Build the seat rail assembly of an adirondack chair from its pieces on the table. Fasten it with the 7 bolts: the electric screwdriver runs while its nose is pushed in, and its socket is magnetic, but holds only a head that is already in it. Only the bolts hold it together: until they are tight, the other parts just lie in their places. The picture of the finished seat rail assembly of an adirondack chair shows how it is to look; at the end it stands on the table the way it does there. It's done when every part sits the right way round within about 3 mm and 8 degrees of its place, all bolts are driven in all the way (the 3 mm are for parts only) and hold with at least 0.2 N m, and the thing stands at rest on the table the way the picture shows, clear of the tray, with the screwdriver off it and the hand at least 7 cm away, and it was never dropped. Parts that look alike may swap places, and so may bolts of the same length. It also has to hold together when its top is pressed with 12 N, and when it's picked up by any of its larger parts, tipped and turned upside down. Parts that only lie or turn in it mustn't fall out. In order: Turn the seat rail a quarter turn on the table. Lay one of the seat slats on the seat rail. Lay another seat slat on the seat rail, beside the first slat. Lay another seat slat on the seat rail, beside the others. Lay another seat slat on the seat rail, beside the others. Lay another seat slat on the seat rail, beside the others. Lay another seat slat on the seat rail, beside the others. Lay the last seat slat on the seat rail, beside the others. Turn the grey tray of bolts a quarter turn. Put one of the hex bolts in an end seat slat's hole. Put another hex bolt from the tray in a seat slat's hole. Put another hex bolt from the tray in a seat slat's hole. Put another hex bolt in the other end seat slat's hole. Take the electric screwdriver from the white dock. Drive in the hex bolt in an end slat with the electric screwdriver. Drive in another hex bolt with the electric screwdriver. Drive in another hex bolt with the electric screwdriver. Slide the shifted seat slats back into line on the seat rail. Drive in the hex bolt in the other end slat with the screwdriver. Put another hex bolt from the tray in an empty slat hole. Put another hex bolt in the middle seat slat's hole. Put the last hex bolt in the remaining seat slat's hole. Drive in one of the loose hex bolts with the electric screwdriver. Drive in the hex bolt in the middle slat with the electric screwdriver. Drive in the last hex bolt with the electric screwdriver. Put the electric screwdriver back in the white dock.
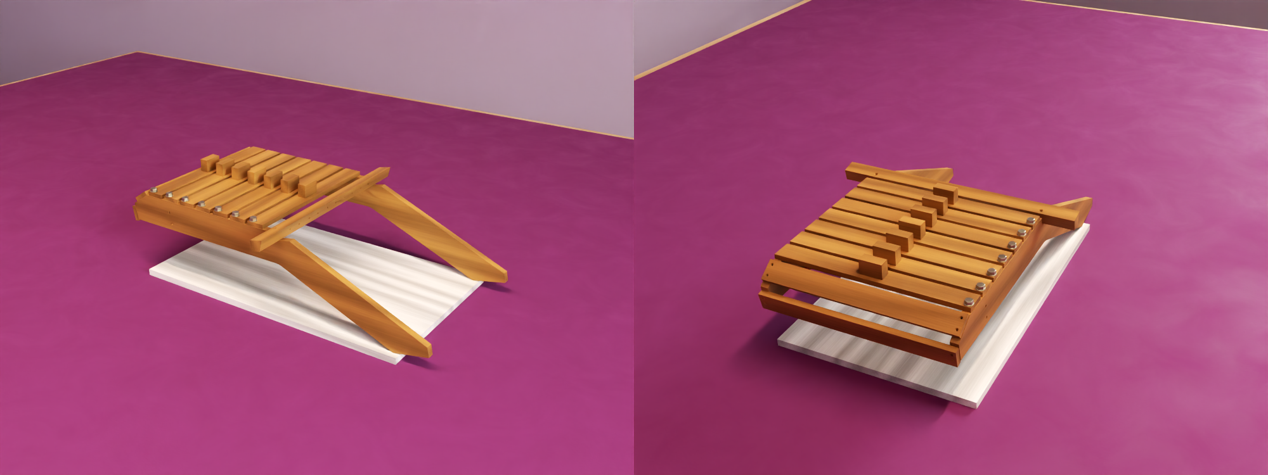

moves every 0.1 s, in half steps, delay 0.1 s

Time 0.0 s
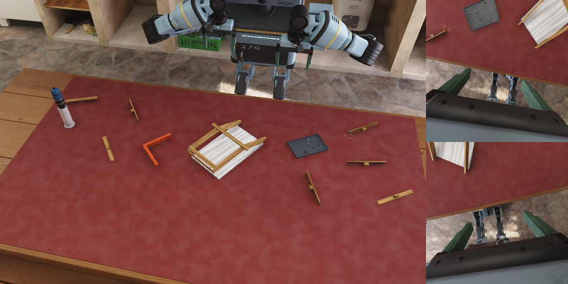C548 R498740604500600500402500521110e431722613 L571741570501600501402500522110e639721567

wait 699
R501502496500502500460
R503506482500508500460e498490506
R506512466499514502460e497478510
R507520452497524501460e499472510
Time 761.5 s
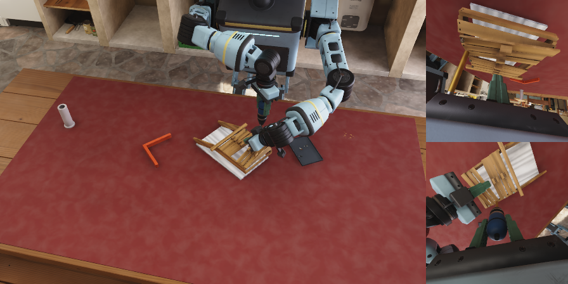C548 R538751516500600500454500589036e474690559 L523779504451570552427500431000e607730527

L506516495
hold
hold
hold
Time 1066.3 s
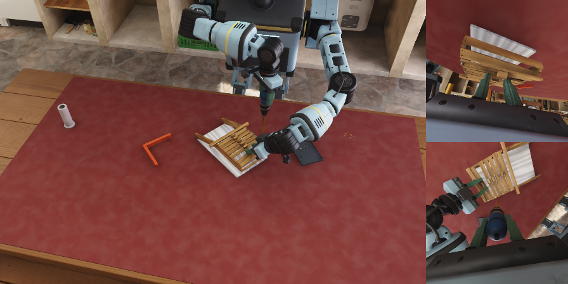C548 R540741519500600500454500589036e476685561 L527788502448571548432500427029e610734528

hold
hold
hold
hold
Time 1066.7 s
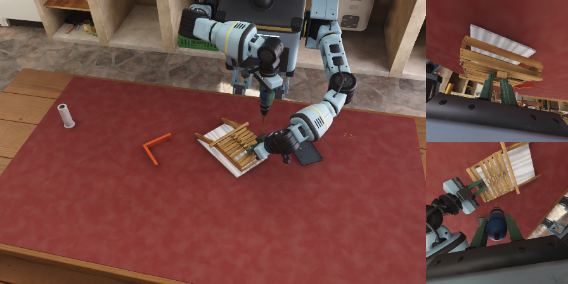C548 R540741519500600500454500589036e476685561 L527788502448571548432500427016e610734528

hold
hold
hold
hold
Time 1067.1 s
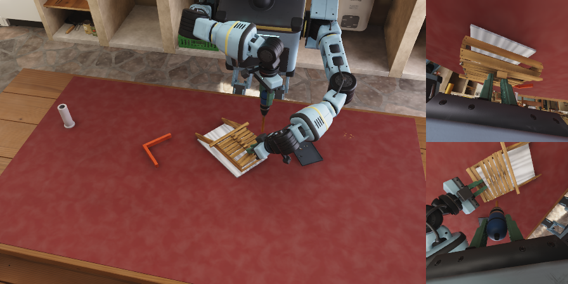C548 R540741519500600500454500589036e476685561 L527788502448571548432500427016e610734528

hold
hold
hold
hold
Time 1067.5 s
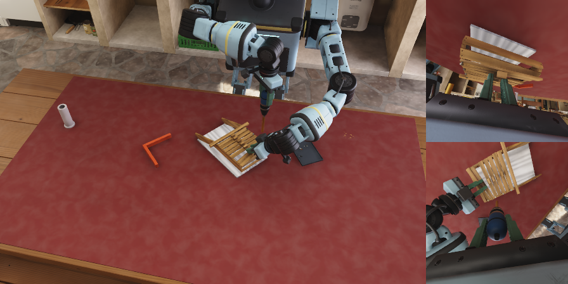C548 R540741519500600500454500589036e476685561 L527788502448571548432500427016e610734528

hold
hold
hold
hold
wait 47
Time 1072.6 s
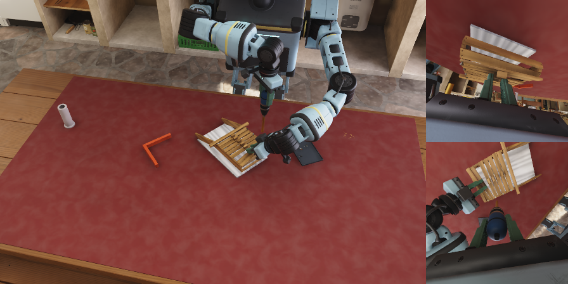C548 R540741519500600500454500589036e476685561 L527788502448571548432500427016e610734528

hold
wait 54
L499498502500502500500
L497498501500506500500
L497498503500508500500
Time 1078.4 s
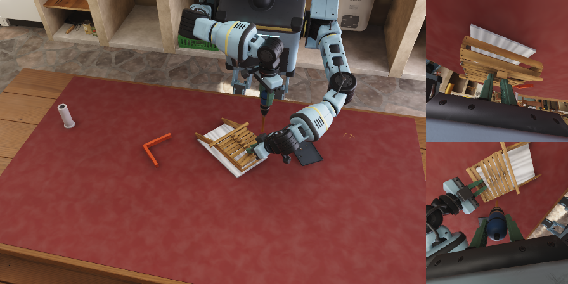C548 R540741519500600500454500589036e476685561 L527787502449571549431500427016e610734528

L494500505500510500500
L494500505500510500500
L497500503500510500500
L497500503500510500500
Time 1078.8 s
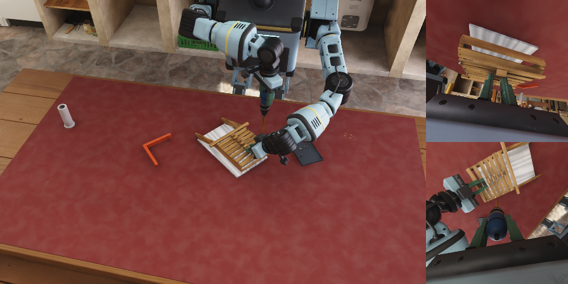C548 R540741519500600500454500589036e476685561 L526787502452571552427500432016e606734528

L497500503500510500500
L497500503500508500500
L497502501
hold
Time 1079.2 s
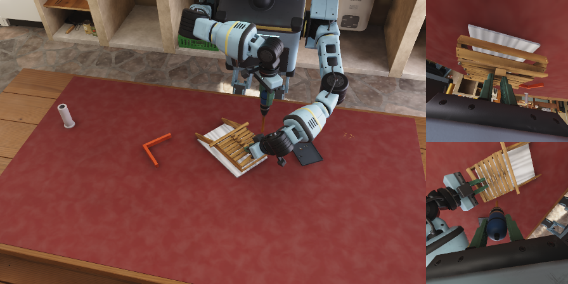C548 R540741519500600500454500589036e476685561 L525787503455570555422500437016e602734528

L500502500
hold
hold
L500502500500500500514
L500500500500500500510
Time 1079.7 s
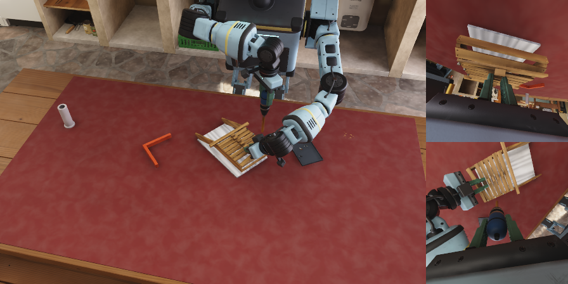C548 R540741519500600500454500589036e476685561 L525788503456571555422500438019e602735528

L499500502
hold
hold
hold
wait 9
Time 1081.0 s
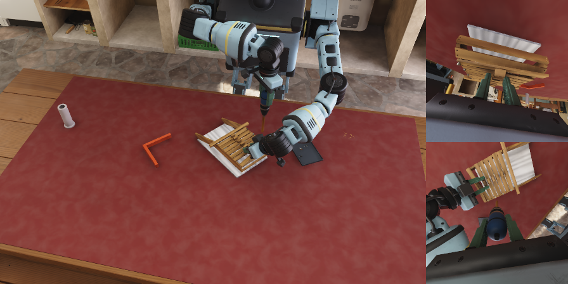C548 R540741519500600500454500589036e476685561 L525788503456570555422500438026e602735528

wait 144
L501492498
L501480498
L505474491500492500500e518478495
L515476479500482500503
L518484474500480500500
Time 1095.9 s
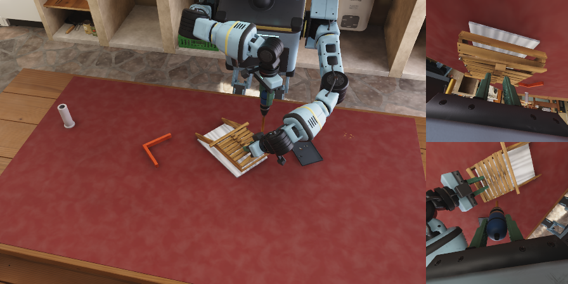C548 R540741519500600500454500589036e476685561 L525784502455571554423500436026e603732527

L515496478500484500500
L510504486500490500500
L506504494
hold
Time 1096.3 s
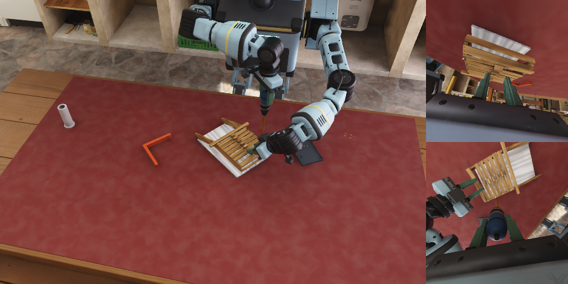C548 R540741519500600500454500589036e476685561 L529783498449571549431500427029e609731527

hold
hold
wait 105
L500504500495500496500
L500508500488500492500
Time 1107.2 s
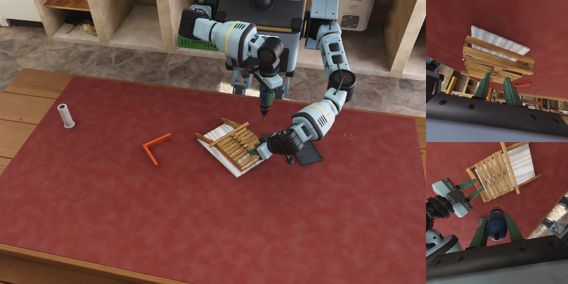C548 R540741519500600500454500589036e476685561 L529783497449571548432500427029e609731527

L499510502486500490500
L499510502490500491500
L499512502
L501512503498500499500
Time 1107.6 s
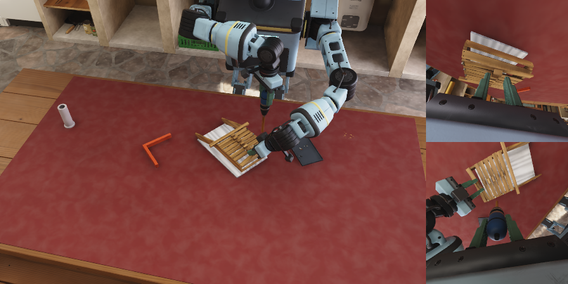C548 R540741519500600500454500589036e476685561 L529785498454578542431499427029e610729527

L501510503498500499500
hold
L500500500
L500500500500500500480
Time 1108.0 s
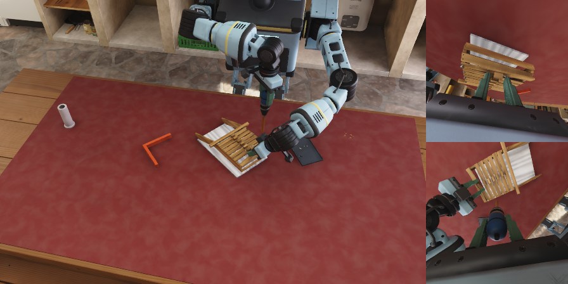C548 R540741519500600500454500589036e476685561 L529787498454578542431498427029e610730527

hold
hold
hold
hold
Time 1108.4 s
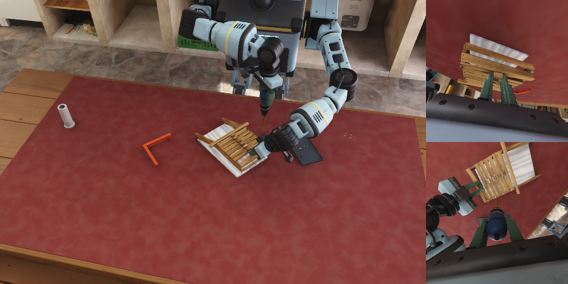C548 R540741519500600500454500589036e476685561 L529787498454578542431498427016e610730527

hold
hold
hold
hold
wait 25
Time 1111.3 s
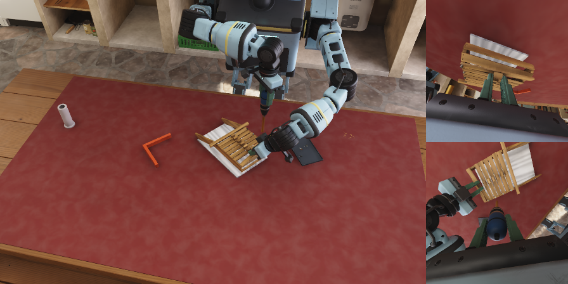C548 R540741519500600500454500589036e476685561 L529787498454578542431498427016e610730527

hold
hold
hold
hold
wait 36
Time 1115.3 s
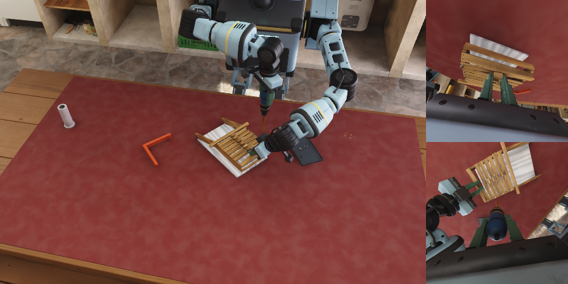C548 R540741519500600500454500589036e476685561 L529787498454578542431498427016e610730527

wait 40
L500498500
L499498502500504500500
L499498504500508500500
L497500503501510498500
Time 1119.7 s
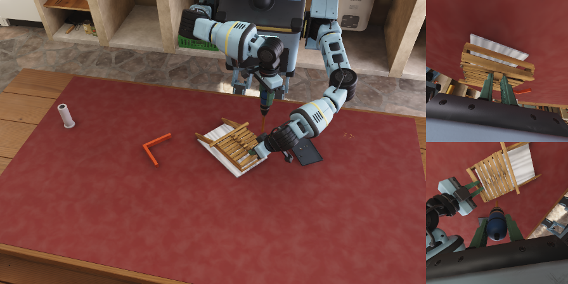C548 R540741519500600500454500589036e476685561 L529787498455578543430498429016e610730527

L497502503501510498500
L496502505501510498500
L498502506501510498500
L496500505503510499500
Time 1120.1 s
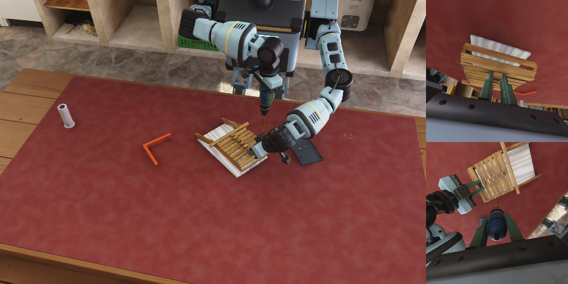C548 R540741519500600500454500589036e476685561 L528787499459579546425499434016e606730527

L496500505502510501500
L497500503505506504500
L497500501510502507500
L500498500512500508500
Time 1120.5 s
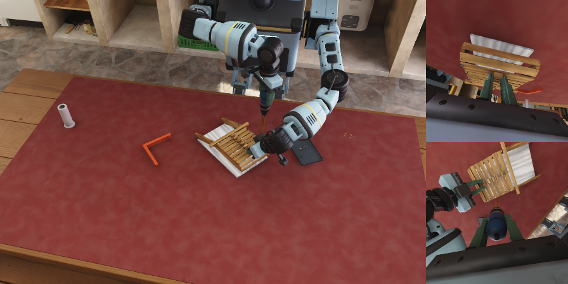C548 R540741519500600500454500589036e476685561 L527787500460576551421500438016e602731527

L503498499512500510500
L501500498
L500504500504500501500
hold
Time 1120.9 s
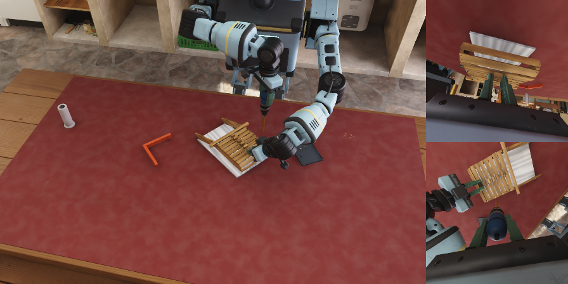C548 R540741519500600500454500589036e476685561 L528787500456571556421500438016e601734527

L500502500
hold
hold
hold
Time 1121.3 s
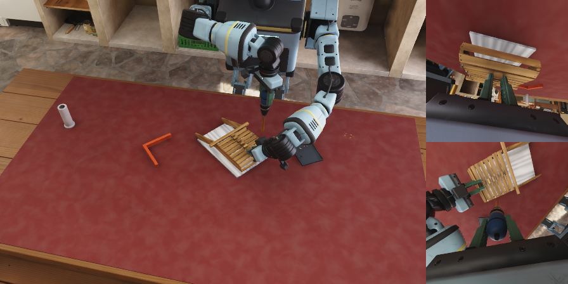C548 R540741519500600500454500589036e476685561 L528787500457570556421501438016e600734528

hold
hold
hold
hold
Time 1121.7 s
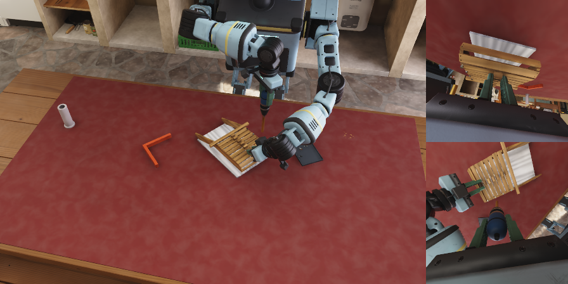C548 R540741519500600500454500589036e476685561 L528787500457570556421501438016e600734528

hold
hold
hold
hold
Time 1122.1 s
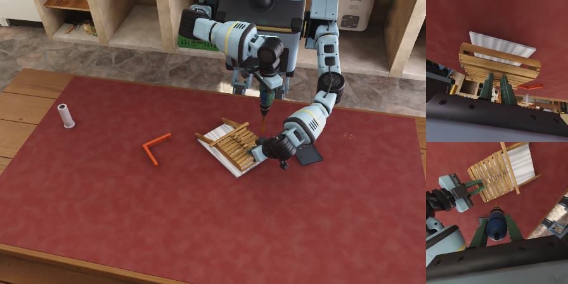C548 R540741519500600500454500589036e476685561 L528787500457570556421501438016e600734528

hold
hold
hold
hold
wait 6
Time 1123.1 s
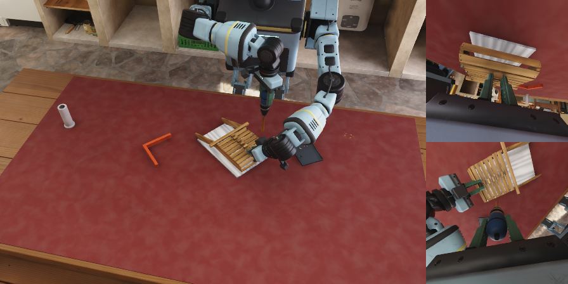C548 R540741519500600500454500589036e476685561 L528787500457570556421501438016e600734528

hold
hold
hold
hold
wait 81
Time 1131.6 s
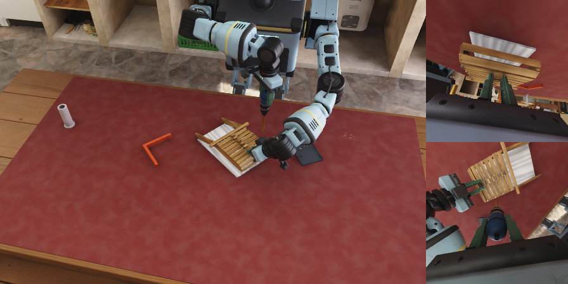C548 R540741519500600500454500589036e476685561 L528787500457570556421501438016e600734528

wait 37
R502498494 L500500500498500499500
R503500482 L501498503
R506504468 L501500503498500499500
R508504461
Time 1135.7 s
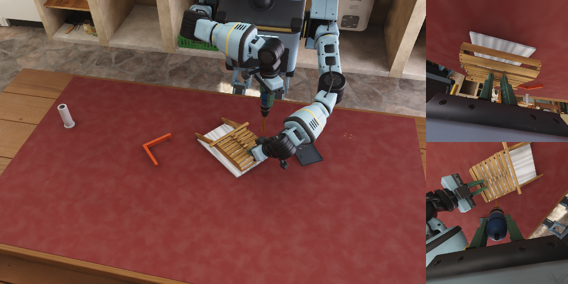C548 R541741516500600500454500589036e477686560 L528787500457571555421500438016e601734527

R507504463 L500502500
R505502470
R503502482
R500500492
